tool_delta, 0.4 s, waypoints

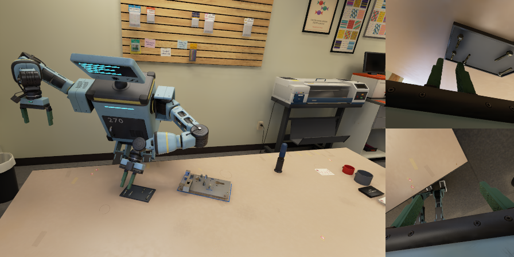R -722 440 1024, 0 100 0, -100 0 7, 110. L -274 692 899, -22 81 -54, 97 11 -23, 25. Base. Camera 731, 3 38 92, 100 -7 0

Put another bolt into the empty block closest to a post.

L510503513500500500488 B500500500
